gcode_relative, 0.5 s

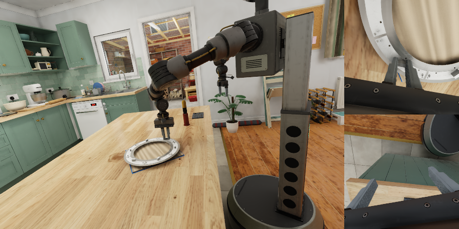R 421 -310 144, 0 0 -100, -76 65 0, 110. L 480 408 36, 1 1 -100, 86 52 2, 17. Base. Camera -186 1061 440, 65 -71 -28, -76 -63 -15

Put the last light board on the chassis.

T2 G91 G1 X0.8 Y0.6 Z0.8 A-0.2 B-0.2 C0.4 S35.8
